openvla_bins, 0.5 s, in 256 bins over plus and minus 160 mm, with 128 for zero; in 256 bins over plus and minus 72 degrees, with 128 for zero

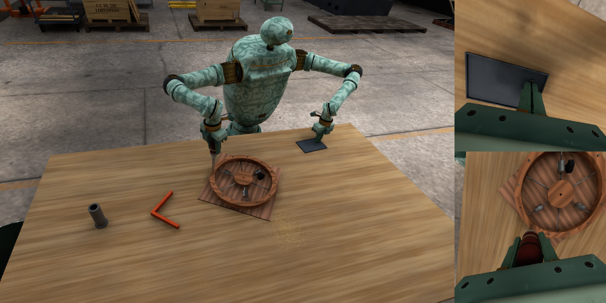R -54 -13 1045, 1 68 73, 70 51 -49, 35. L 516 -61 1406, -6 75 66, 92 -21 33, 2. Base. Camera 1631, 6 -74 -66

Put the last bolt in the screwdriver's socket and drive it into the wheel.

128 126 129 126 128 128 57 128 128 128 128 128 128 0 128 128 128
